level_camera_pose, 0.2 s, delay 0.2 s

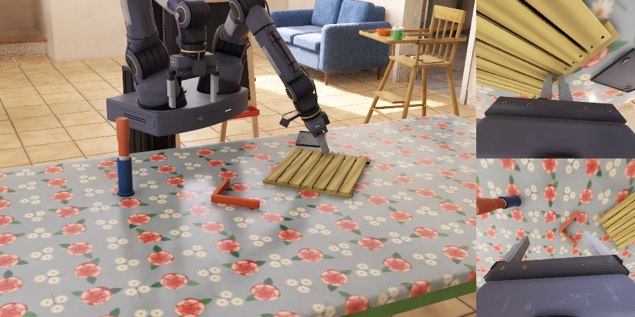R -109 424 1537, 0 100 0, 87 0 49, 110. L 292 653 1823, 42 90 9, -16 -3 99, 12. Base. Camera 1446, 1 36 93, 100 -2 0
R473606634500600500587500549110 L573663706542590509484497599012 B500500500

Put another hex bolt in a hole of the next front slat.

L571655707538593506492497600016
